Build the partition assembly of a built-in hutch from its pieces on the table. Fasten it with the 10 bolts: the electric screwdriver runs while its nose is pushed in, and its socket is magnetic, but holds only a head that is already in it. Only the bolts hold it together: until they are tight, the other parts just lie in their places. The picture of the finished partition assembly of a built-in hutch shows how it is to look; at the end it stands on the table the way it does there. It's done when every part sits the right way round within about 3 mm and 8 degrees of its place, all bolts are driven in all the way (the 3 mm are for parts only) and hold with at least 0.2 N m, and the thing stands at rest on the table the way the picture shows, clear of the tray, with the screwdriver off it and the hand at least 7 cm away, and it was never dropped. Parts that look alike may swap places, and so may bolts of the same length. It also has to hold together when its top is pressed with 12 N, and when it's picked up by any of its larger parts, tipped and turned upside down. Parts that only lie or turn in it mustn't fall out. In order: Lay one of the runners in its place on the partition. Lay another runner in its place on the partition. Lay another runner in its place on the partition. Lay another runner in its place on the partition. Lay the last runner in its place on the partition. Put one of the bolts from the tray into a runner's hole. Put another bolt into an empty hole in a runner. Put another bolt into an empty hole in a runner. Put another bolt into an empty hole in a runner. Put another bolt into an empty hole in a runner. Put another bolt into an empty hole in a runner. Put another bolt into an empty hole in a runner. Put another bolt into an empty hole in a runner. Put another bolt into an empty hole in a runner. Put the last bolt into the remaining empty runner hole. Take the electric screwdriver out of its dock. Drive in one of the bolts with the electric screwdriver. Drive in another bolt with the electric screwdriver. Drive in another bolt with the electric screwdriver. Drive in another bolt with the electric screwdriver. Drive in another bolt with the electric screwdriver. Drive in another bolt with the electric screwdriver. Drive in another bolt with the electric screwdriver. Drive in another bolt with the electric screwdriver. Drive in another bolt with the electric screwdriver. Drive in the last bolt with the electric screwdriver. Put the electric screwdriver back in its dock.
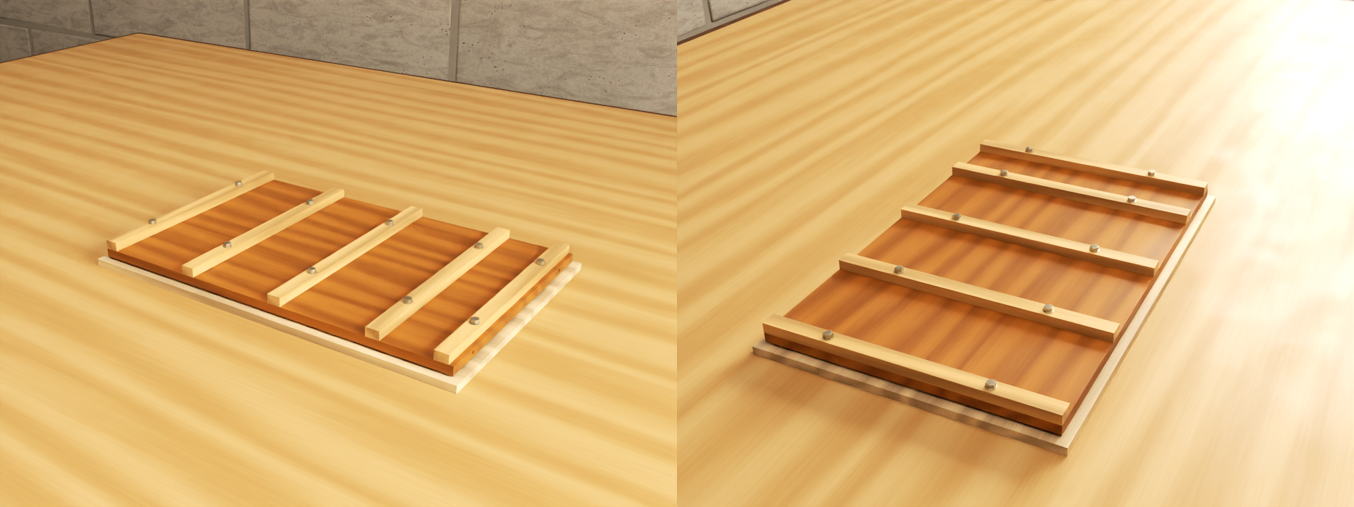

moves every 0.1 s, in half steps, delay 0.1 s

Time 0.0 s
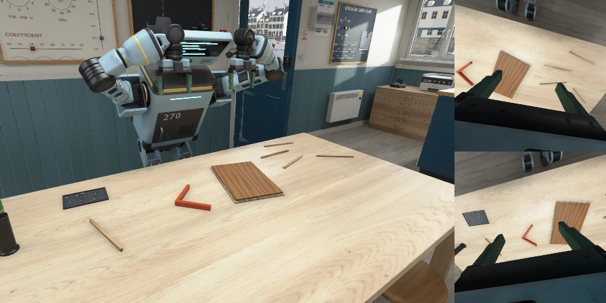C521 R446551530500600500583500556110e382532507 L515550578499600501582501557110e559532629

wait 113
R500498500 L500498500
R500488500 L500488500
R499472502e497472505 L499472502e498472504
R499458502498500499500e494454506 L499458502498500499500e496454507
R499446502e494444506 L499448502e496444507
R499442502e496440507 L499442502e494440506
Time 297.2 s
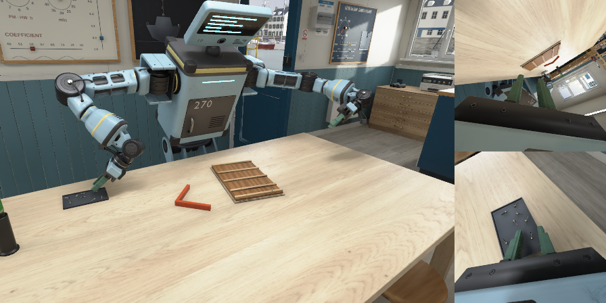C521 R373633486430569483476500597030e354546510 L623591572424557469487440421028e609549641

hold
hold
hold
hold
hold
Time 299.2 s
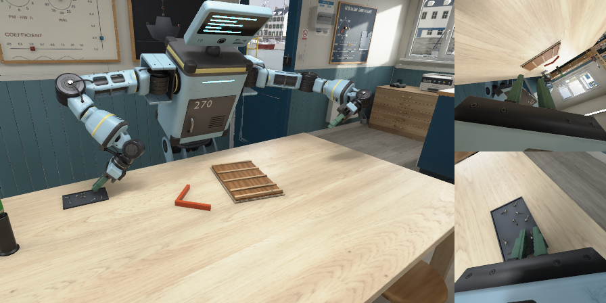C521 R373635486430569483476500597013e354546509 L623591572424557469487440421028e609549641

R502508501
R500508500
hold
R500504500
R500502500500500500487
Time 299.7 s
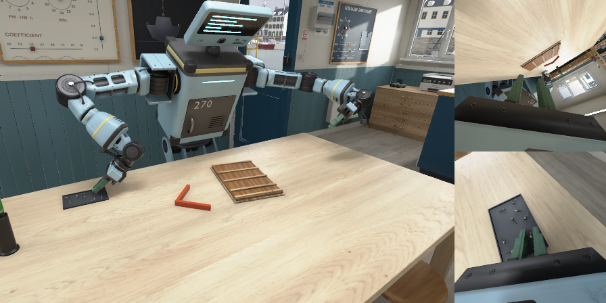C521 R373636486430569483476500597013e355547508 L623591572424557469487440421028e609549641

hold
hold
hold
hold
hold
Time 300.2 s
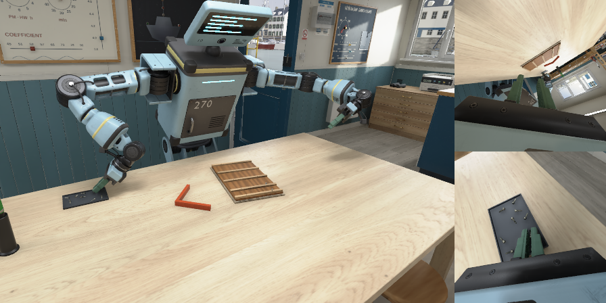C521 R373637486430569483476499597006e356547508 L624591572424557469487440421028e609549641

hold
hold
hold
hold
hold
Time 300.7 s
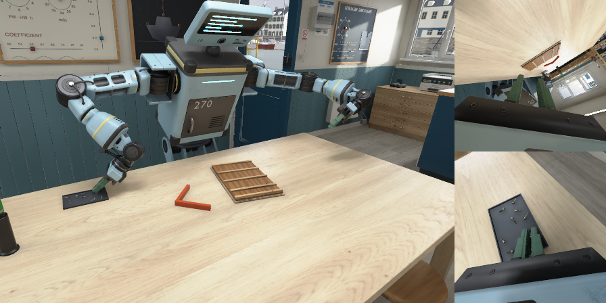C521 R373637486430569483476499597006e355547508 L624591572424557469487440421028e609549641

hold
hold
hold
hold
R498498499
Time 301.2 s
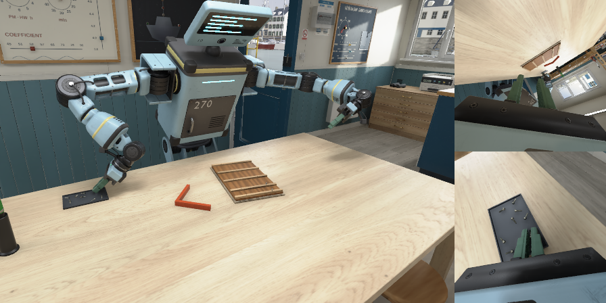C521 R373637486430569483476499597006e355547508 L624591572424557469487440421028e609549641

R500492500
R503480499
R506466501
R522458505507496499500
R542456507514492499500
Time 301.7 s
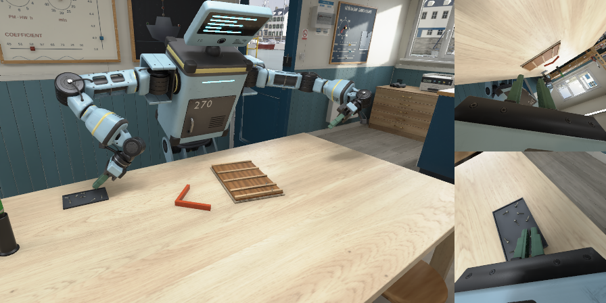C521 R374631487430570483475499597006e354546510 L623591572424557469487440421028e609549641

R567464507520490497500
R587474508528486495500
R598486512532484495500e555512436
R601496518532482492500
R601502520532482492500e569510435
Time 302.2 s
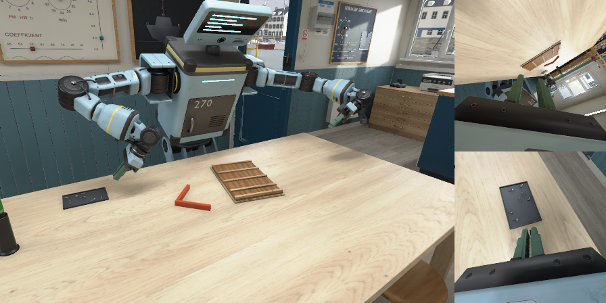C521 R396623489435575492463478590006e361547502 L624591572424557469487440421028e609548641

R597506523533482490500
R596502524531482489500
R594502528529482488500e574510451
R595500531529480488500
R597500532529480488500
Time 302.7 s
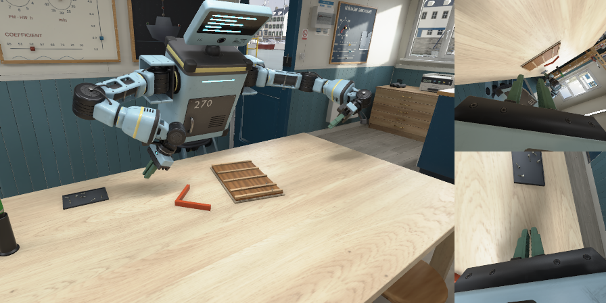C521 R422625496443582503445458572006e381551486 L623592572424557469487441421028e609548641

R597500534530480487500
R595500538530480487500
R590496539528480486500
R587498540526480485500e571510486
R585500544526480485500
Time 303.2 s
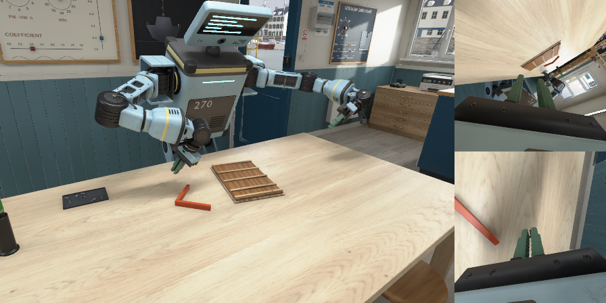C521 R448624507451585516427449547006e402555478 L624591572424557469487440421028e609549641

R589500546526478482500
R587502549526478482500
R587500549526480482500
R583500552526480482500
R582500555524480481500e564518507
